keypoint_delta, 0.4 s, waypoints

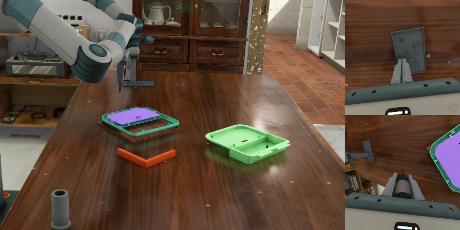R -182 511 1903, -10 87 49, -9 48 -87, 35. L -165 639 2306, 0 100 0, 15 0 -99, 2. Base. Camera 654, 1 33 94, 100 -4 0

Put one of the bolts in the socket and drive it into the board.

R500499500499505491501495509 L499481497499501499501501490 B500500500
